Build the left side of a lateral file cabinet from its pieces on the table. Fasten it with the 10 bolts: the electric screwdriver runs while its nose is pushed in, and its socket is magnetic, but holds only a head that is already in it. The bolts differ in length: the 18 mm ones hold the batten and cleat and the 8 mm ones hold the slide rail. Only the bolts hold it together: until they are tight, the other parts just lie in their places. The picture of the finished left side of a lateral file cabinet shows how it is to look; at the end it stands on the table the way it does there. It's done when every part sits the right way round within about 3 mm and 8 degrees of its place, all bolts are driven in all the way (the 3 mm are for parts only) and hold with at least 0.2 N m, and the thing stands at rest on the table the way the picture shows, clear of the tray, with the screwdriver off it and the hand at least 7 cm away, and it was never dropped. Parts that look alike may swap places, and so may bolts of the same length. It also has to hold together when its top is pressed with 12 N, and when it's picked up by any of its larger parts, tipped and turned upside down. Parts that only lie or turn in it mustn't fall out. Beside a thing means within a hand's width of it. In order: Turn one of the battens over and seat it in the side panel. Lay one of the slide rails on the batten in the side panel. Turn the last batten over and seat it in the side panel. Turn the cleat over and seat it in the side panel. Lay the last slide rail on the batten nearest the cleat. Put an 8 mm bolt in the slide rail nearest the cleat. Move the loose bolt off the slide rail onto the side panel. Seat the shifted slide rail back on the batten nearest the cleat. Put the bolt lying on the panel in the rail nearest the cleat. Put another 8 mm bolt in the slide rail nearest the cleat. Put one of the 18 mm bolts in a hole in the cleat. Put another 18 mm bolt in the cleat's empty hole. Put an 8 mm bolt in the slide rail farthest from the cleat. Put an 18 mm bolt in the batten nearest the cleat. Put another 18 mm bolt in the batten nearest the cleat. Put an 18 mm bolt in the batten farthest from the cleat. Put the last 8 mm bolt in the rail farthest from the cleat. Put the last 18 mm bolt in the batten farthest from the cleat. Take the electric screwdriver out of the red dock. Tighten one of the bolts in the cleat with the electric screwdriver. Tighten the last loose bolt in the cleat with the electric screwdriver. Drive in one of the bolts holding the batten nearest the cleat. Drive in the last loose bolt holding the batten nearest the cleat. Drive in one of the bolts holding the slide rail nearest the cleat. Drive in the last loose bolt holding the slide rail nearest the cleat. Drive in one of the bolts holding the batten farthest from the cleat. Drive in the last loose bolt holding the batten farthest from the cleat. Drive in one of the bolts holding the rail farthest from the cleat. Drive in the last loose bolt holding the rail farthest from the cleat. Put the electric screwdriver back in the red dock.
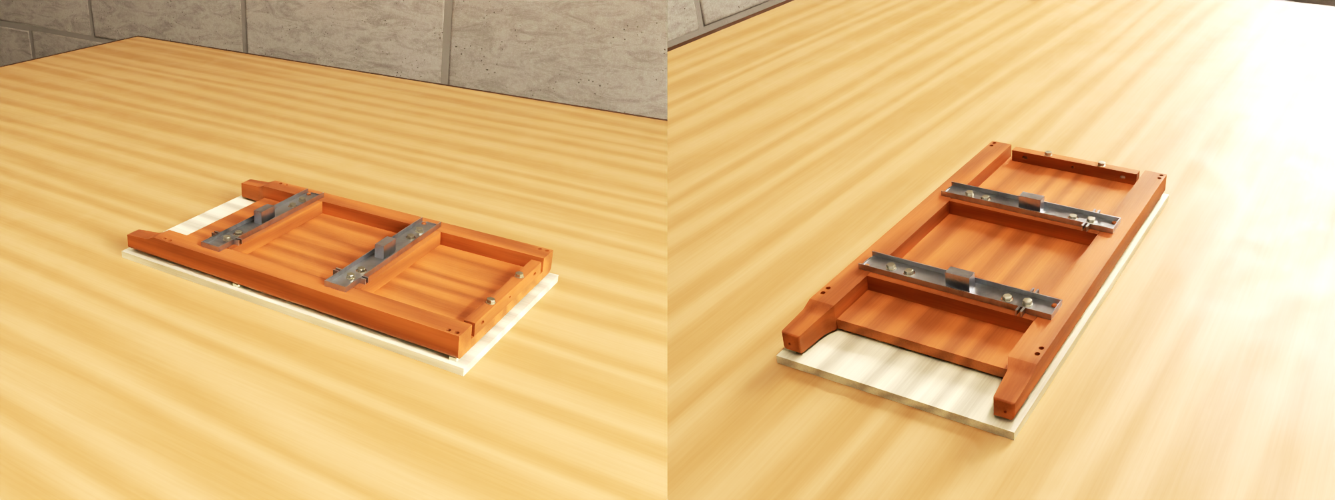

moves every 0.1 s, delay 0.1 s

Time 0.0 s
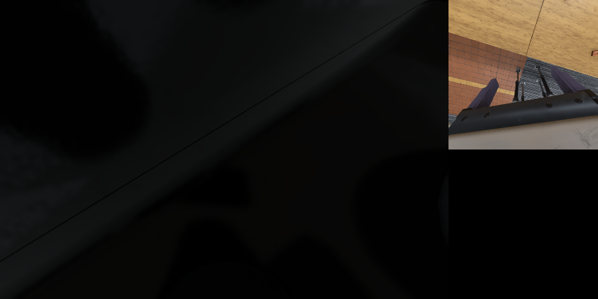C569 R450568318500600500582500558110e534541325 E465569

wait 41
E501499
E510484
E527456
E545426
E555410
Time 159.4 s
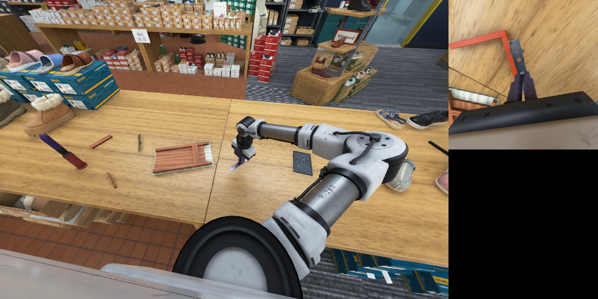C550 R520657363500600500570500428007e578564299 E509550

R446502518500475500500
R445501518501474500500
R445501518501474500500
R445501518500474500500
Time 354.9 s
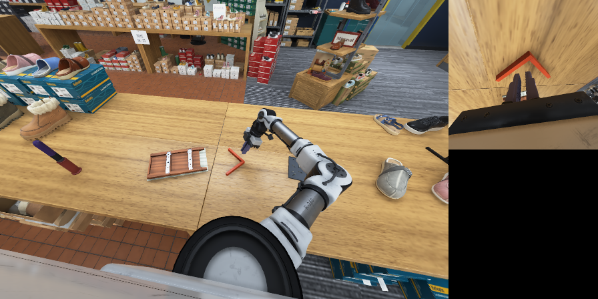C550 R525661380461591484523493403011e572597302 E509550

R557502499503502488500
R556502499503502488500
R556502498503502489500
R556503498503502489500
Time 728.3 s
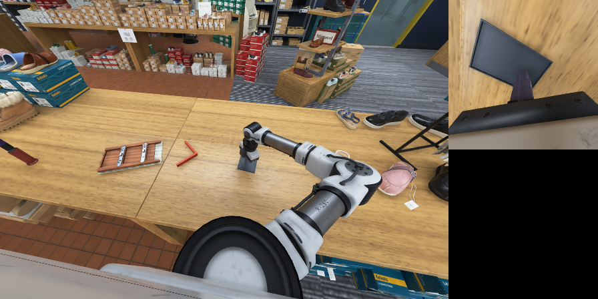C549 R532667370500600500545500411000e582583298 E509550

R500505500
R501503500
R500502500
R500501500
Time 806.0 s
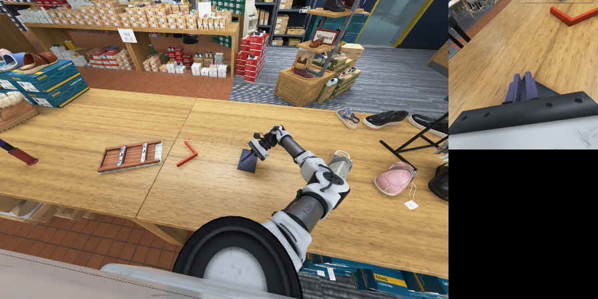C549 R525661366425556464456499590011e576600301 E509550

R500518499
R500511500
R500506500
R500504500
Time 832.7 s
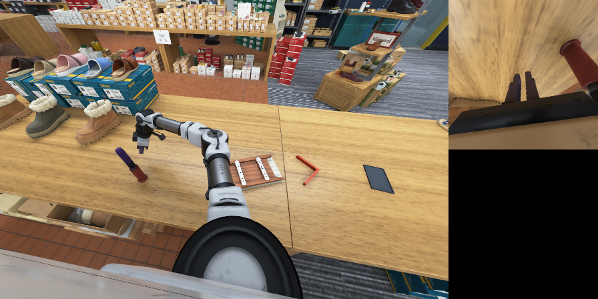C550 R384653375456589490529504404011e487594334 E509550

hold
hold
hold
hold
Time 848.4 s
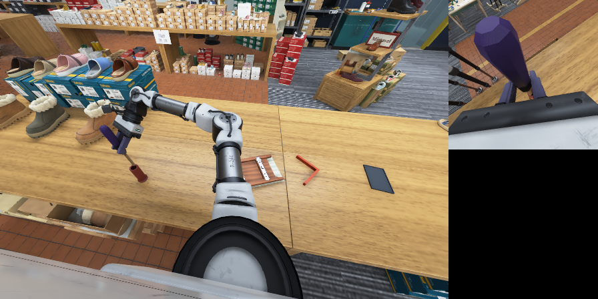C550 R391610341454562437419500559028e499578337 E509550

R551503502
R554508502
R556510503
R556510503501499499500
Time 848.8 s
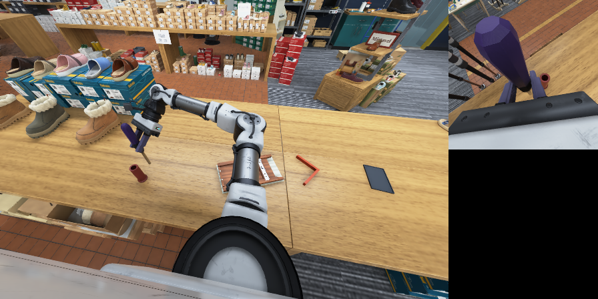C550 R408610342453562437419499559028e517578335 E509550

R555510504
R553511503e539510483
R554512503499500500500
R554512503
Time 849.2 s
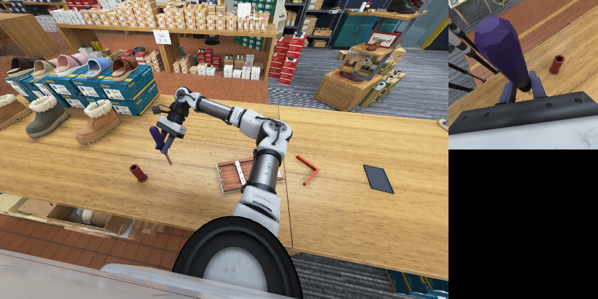C550 R433615344454563438419499559028e535581328 E509550

R555513504
R554511504
R555511504
R555512503
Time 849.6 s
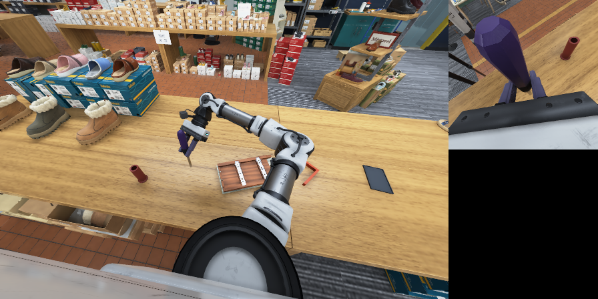C551 R460623343455563437418499558028e554588320 E509550

R554512503
R552512503
R545512503
R533514503
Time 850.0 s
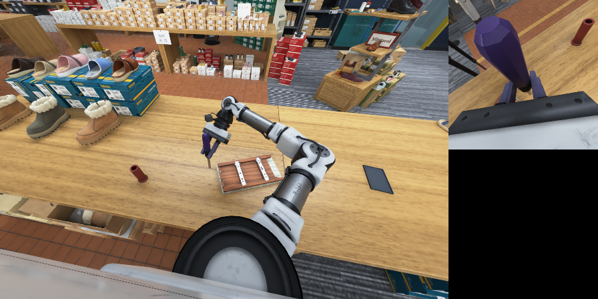C551 R482628345455563437418499558028e565589311 E509550

R520514503
R509514503
R502511501
R500507501
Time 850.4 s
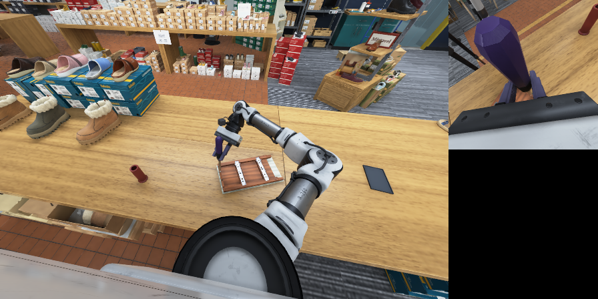C551 R492634346455563436418500557028e568591308 E509550

R500503500
hold
hold
hold
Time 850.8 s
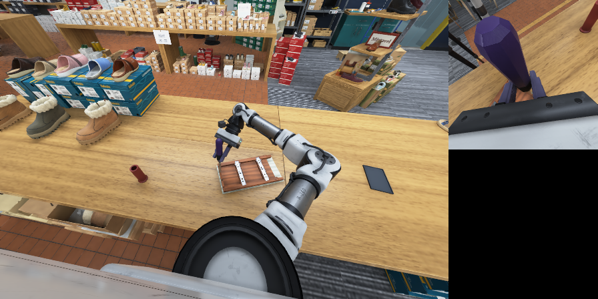C551 R492636346455563436418500557028e567592308 E509550

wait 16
R500500500
R500501499
R500502499
R500502500
R500502500
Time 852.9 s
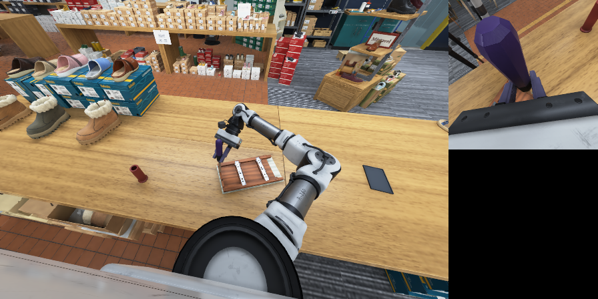C551 R492636346455563436418500557028e567592308 E509550

R500502500
hold
R501502500
hold
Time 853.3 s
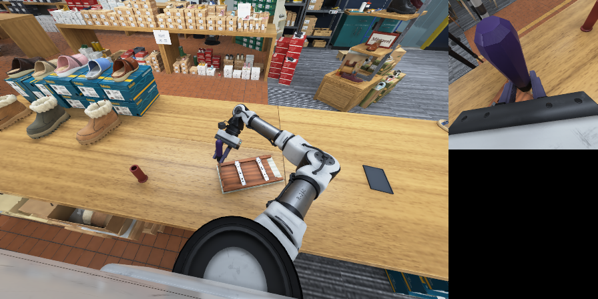C551 R492637346455563436418500557028e567593308 E509550

R500502501
R500503501
hold
R500503500
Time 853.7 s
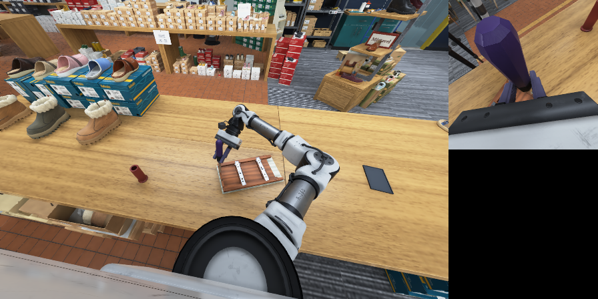C551 R492638346455562436418500557028e567593308 E509550

R500503500
hold
R501503501
hold
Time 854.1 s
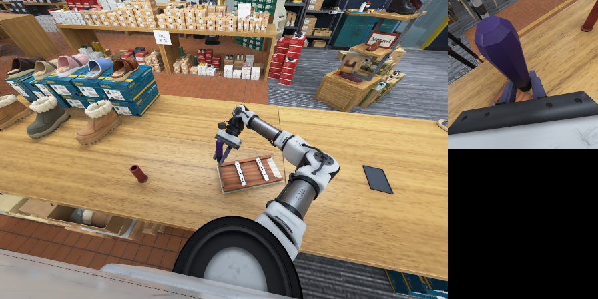C551 R492638346455562436418500557028e567593308 E509550

hold
R500503500
hold
hold
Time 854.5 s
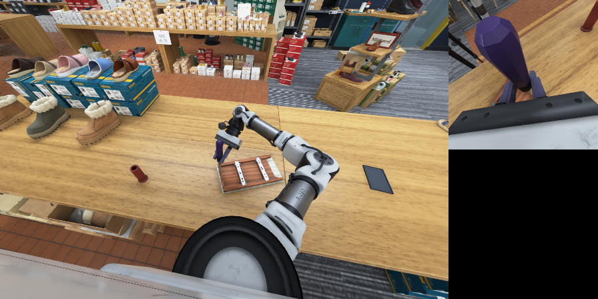C551 R492638346455562436418500557027e567594308 E509550

hold
hold
R501503501
R500504501
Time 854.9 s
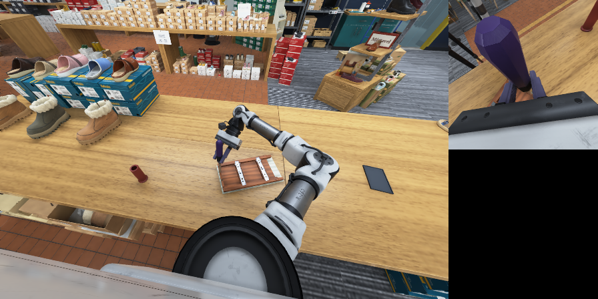C551 R492638346455562436418500557027e567594308 E509550

hold
R500503500
hold
R501503500
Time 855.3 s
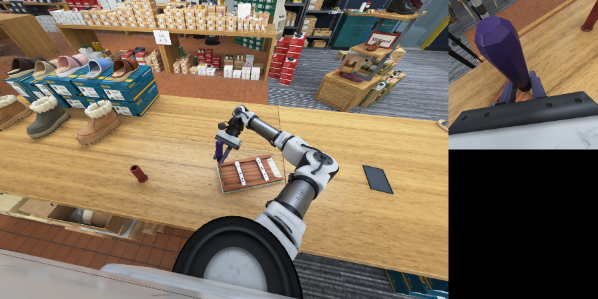C551 R492638346455562436418500557027e567594308 E509550

hold
hold
R500504501
hold
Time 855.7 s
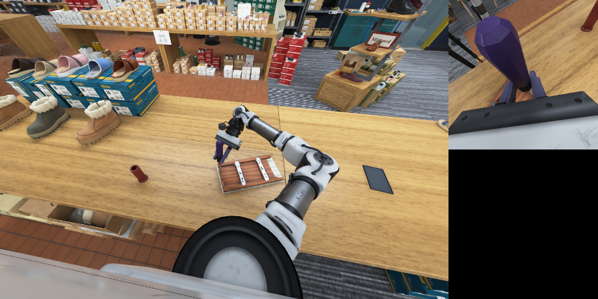C551 R492638346455562436418499557027e567594308 E509550

hold
hold
hold
hold
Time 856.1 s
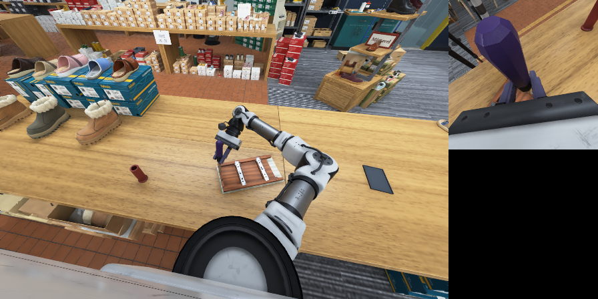C551 R492639346455562436418500557027e567594308 E509550

hold
R500504500
hold
hold
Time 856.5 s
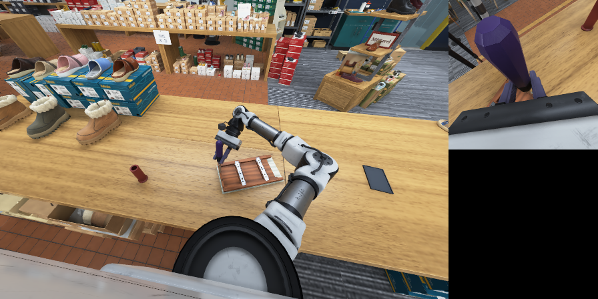C551 R492639346455562436418500557027e567594308 E509550

hold
hold
hold
hold
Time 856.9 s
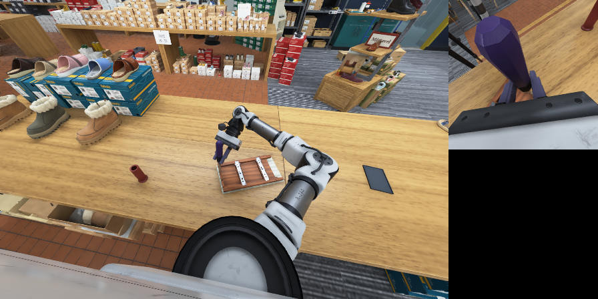C551 R492639346455562436418500557027e567594308 E509550

hold
hold
hold
R500503500
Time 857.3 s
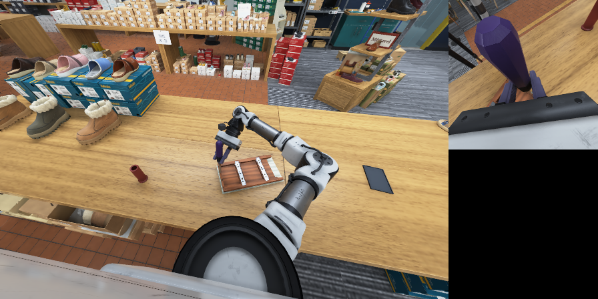C551 R492639346455562436418500557027e567594308 E509550

hold
hold
hold
R500503500
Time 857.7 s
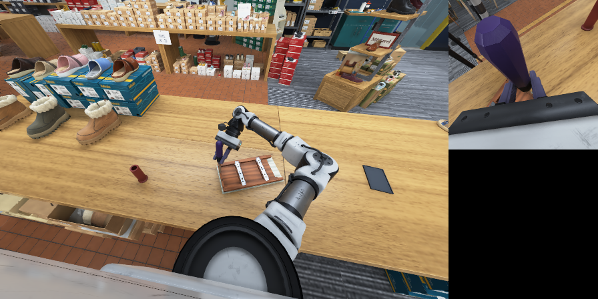C551 R492639346455562436418500557027e567594308 E509550

hold
hold
R500503500
hold
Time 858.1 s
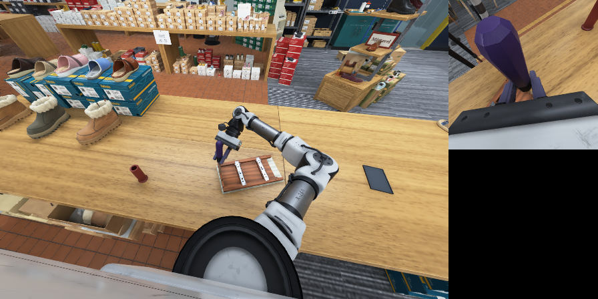C551 R492639346455562436418500557027e567594308 E509550

hold
hold
R500503500
hold
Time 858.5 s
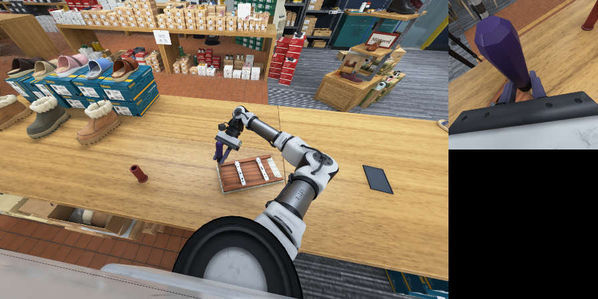C551 R492639346455562436418500557027e567594308 E509550

hold
R500504500
hold
hold
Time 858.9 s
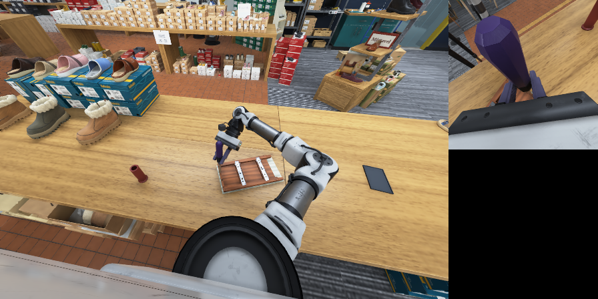C551 R492640346455562436418500557027e567594308 E509550

hold
hold
hold
hold
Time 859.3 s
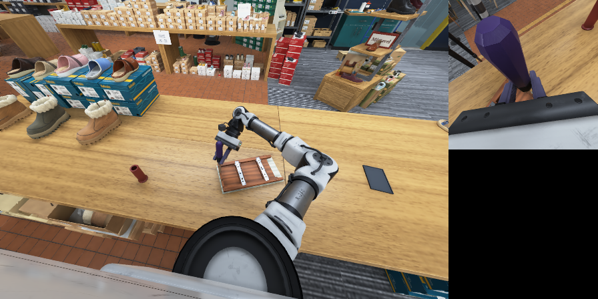C551 R492640346455562436418500557027e567594308 E509550

hold
R500502501
R500501501
R500500500
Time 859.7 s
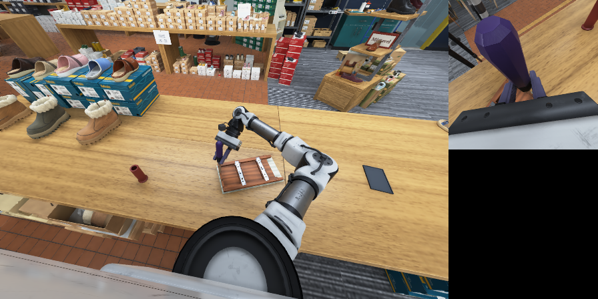C551 R492640346455562436418500557027e567594308 E509550

R500500500
R500500500
hold
hold
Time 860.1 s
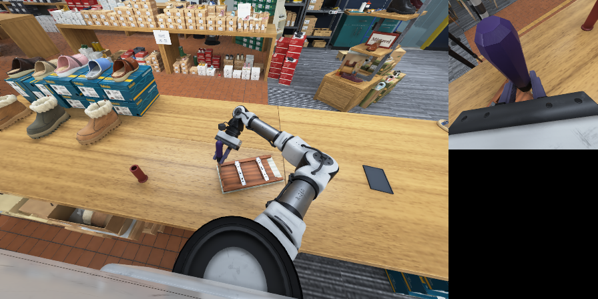C551 R492639346455562436418500557027e567594308 E509550

hold
hold
hold
hold
hold
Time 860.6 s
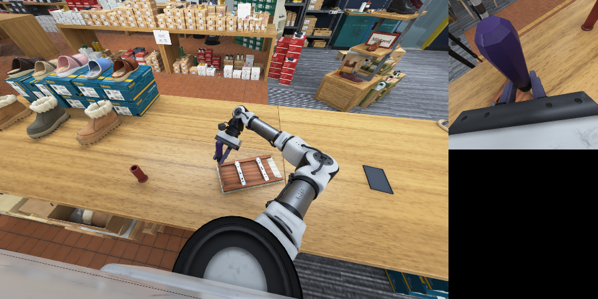C551 R492639346455562436418500557027e567594308 E509550

hold
hold
hold
hold
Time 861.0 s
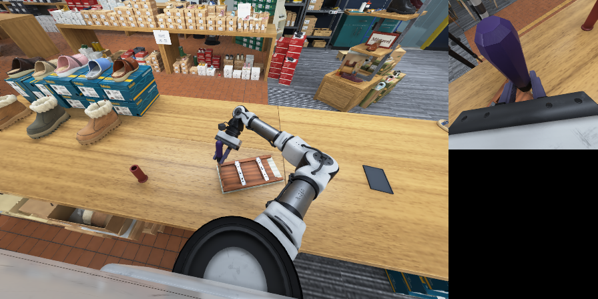C551 R492639346455562436418500557027e567594308 E509550

hold
hold
hold
hold
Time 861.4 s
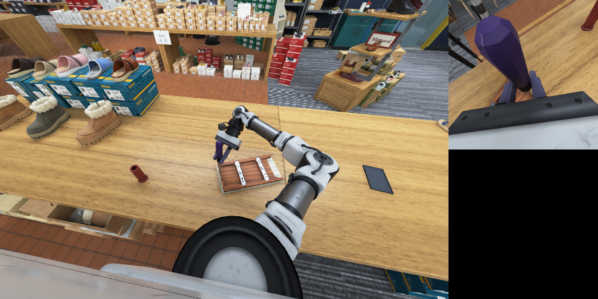C551 R492639346455562436418500557027e567594308 E509550

hold
hold
hold
hold
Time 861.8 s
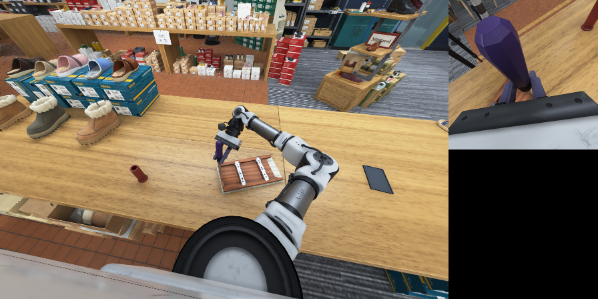C551 R492639346455562436418500557027e567594308 E509550

hold
hold
hold
hold
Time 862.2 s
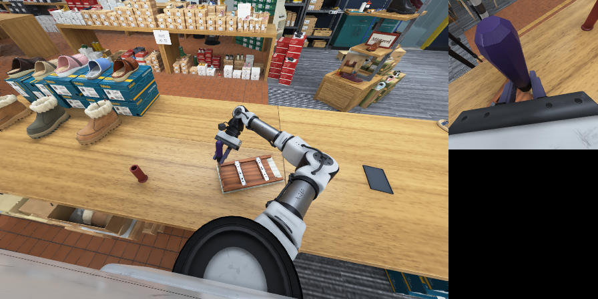C551 R492639346455562436418500557027e567594308 E509550

hold
hold
hold
hold
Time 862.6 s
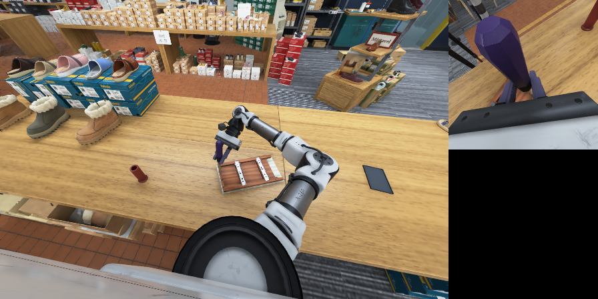C551 R492639346455562436418500557027e567594308 E509550

hold
hold
hold
hold
hold
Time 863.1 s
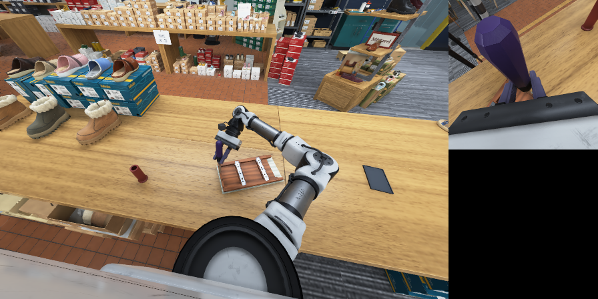C551 R492639346455562436418500557027e567594308 E509550

hold
hold
hold
hold
hold
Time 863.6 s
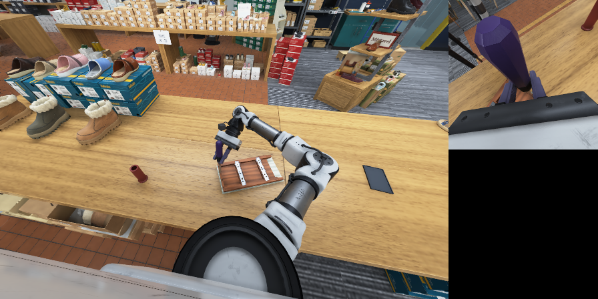C551 R492639346455562436418500557027e567594308 E509550

hold
hold
hold
hold
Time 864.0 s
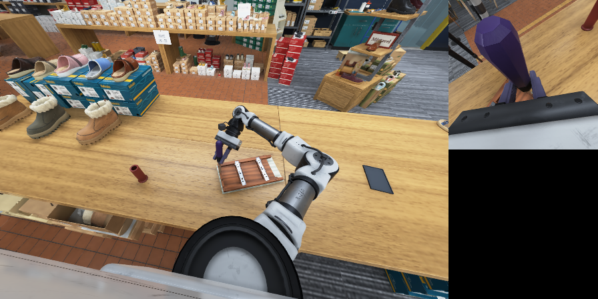C551 R492639346455562436418500557027e567594308 E509550

R500501500501500500500
R501501498503500500500
R502501495506500501500
R503501491511500502500
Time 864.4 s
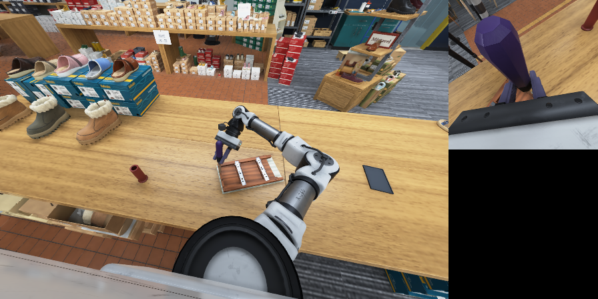C551 R492639346455563436418500557027e567594307 E509550

R504502487515500503500
R504504484519500504500
R504505483520500504500
R504505485518500504500
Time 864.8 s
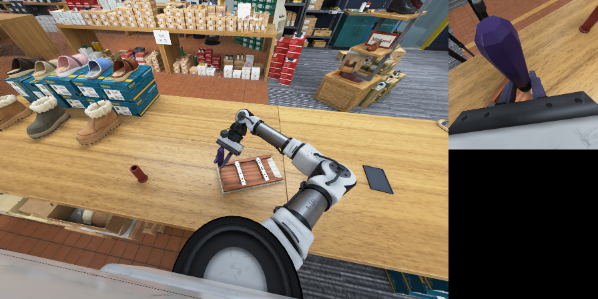C551 R493640342452570447418487556027e575594298 E509550

R503504489515500503500
R502500492510500502500
R501497495506500501500
R501494497503500501500
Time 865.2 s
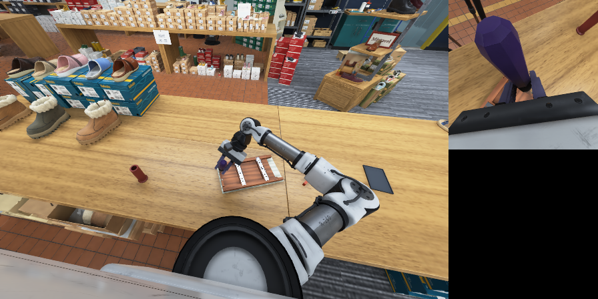C551 R494642335449578465419470551027e582596286 E509550

R501491499500500500500
R501487499494500499500
R501483499487500498500
R500484499480500496500
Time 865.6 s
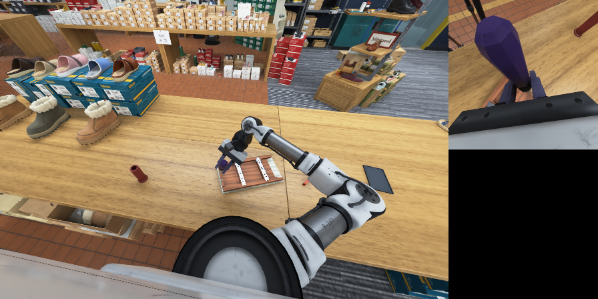C551 R494638334449578465419470551027e583595285 E509550

R500487500475500495500
R500495501476500495500
R500502501481500496500e485504521
R500505500489500497500
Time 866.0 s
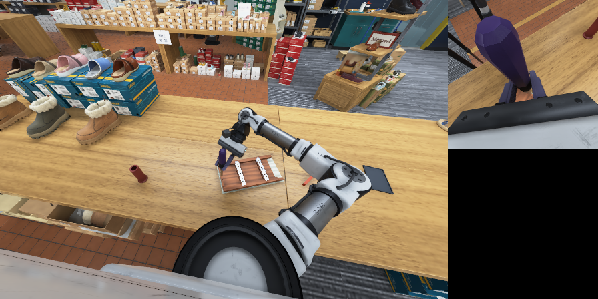C551 R495634334453569445418489557027e577591296 E509550

R500505500
R500503500
R500501500
hold
